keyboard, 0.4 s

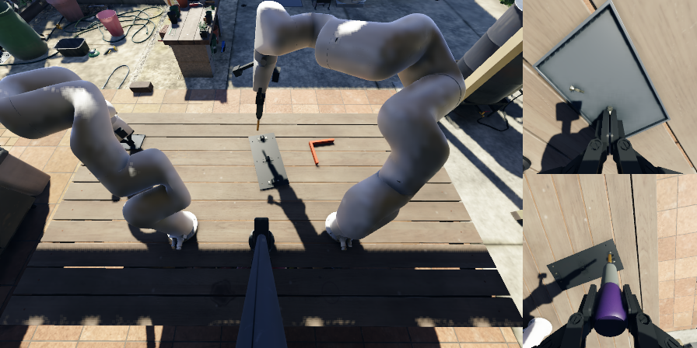R -2 502 605, -10 99 1, 17 1 99, 34. L -671 760 574, 2 100 -1, 59 0 81, 2. Camera 788, 0 89 46, 100 0 0

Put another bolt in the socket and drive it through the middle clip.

R> a2 r9 s1 k1 e10 j3 x34 L> d4 r30 e1 l1 x2
